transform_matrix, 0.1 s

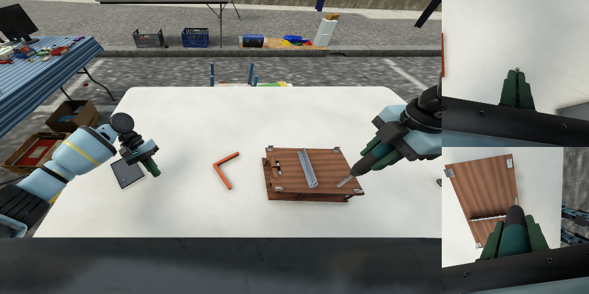R 380 -375 277, -1 -2 -100, -100 -6 1, 33. L 455 245 70, -42 -43 -80, -17 90 -39, 2. Base. Camera 162 0 601, 62 0 -78, 0 -100 0
right matrix: 0.058 -0.998 -0.009 0.380 -0.998 -0.058 -0.017 -0.375 0.017 0.010 -1.000 0.277; gripper: 0.033
left matrix: -0.889 -0.173 -0.425 0.455 0.027 0.905 -0.425 0.245 0.458 -0.389 -0.799 0.070; gripper: 0.002
base: 0.000 0.000 0.000

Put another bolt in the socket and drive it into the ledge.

right matrix: 0.084 -0.996 -0.008 0.378 -0.996 -0.084 -0.009 -0.323 0.008 0.009 -1.000 0.281; gripper: 0.000
left matrix: -0.755 -0.387 -0.530 0.440 -0.054 0.842 -0.537 0.211 0.654 -0.377 -0.656 0.078; gripper: 0.003
